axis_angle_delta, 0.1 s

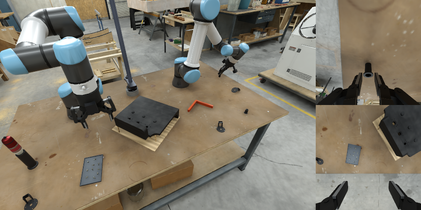R 583 -267 309, 0 0 -100, 0 100 0, 85. L 132 792 51, -45 -13 -88, 26 -97 1, 29. Camera 1076 -218 724, -72 29 -63, 41 91 -5

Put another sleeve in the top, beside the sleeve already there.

left position: 0.0 0.0 0.0; rotation: -0.26 0.93 -0.25 0.1; gripper: 0.0
